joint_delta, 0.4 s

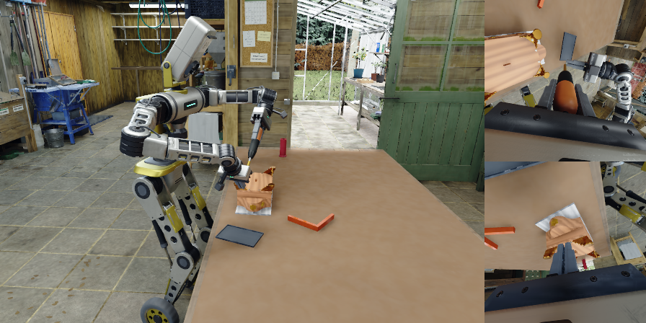R joints 76 66 -91 102 -62 56 -65, 427 -196 145, 3 64 -77, -100 5 1, 2. L joints 89 29 -81 98 -72 60 60, 433 -49 288, -3 -66 -75, -9 -74 66, 34. Torso joints 409. Base. Camera 850 -1301 646, -34 88 -32, 93 36 0

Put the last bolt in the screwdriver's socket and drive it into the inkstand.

R497500500503496497501498 L498500500501502497498490 B500500500
